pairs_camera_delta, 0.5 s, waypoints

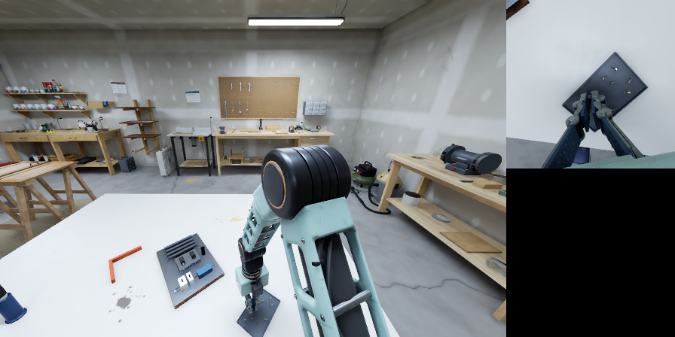R -3 491 604, 1 93 37, 91 -16 38, 5. Base. Camera 719, 0 -93 -37

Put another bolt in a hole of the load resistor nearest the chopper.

position x=+6 y=+0 z=+0 rotation rx=+0.0 ry=+19.1 rz=+7.7 grip=-5 | base forward=+0 left=+0 turn_left=+0.0
